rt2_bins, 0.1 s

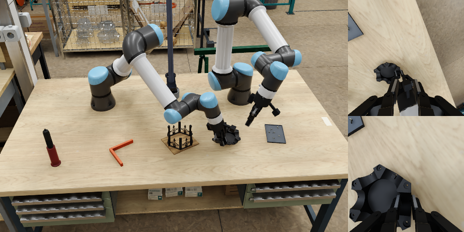R 472 239 32, -1 32 -95, 83 -52 -18, 22. L 543 341 216, 0 -31 -95, 84 -52 18, 31. Camera 1720 -78 1168, -79 4 -61, 6 100 -1

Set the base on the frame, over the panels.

0 128 128 128 128 128 128 218 114 128 117 128 128 128 162
